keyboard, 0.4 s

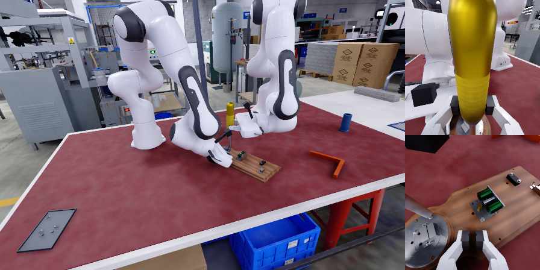R 87 488 774, 79 57 23, 27 0 -96, 9. L 107 374 846, -100 -1 -1, -1 0 100, 33. Camera 519, -2 44 90, 100 6 0

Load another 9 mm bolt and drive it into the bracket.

R> a25 r18 s11 k3 q2 L> r3 x33
